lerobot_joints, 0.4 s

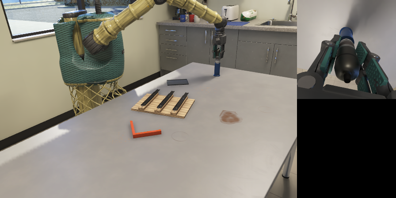R joints 125 1 28 70 -25 -61 -28, 902 -12 911, -1 2 -100, -84 54 2, 33. Torso joints 523. Base. Camera 678 -1734 1374, -16 89 -42, 99 15 -6
{"j1.pos": 125.1, "j2.pos": 1.4, "j3.pos": 27.9, "j4.pos": 70.2, "j5.pos": -25.4, "j6.pos": -61.0, "j7.pos": -28.5, "grip.pos": 29, "t1.pos": 522.5, "forward.pos": 0.0, "left.pos": 0.0, "turn_left.pos": 0.0}

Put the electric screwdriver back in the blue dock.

{"j1.pos": 125.1, "j2.pos": 1.7, "j3.pos": 28.2, "j4.pos": 70.1, "j5.pos": -25.2, "j6.pos": -60.9, "j7.pos": -28.6, "grip.pos": 45, "t1.pos": 522.7, "forward.pos": 0.0, "left.pos": 0.0, "turn_left.pos": 0.0}
